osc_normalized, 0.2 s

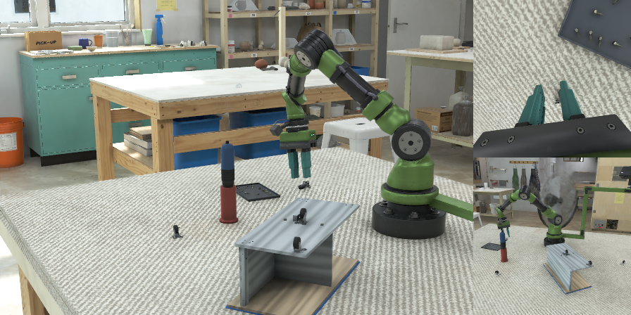R 42 -392 52, 2 19 -98, 44 -88 -16, 28. Camera 1087 1149 540, -46 -85 -23, -88 48 -2

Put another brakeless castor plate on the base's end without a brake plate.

[-0.055, -0.082, -0.053, -0.063, 0.091, -0.078, 0.41]
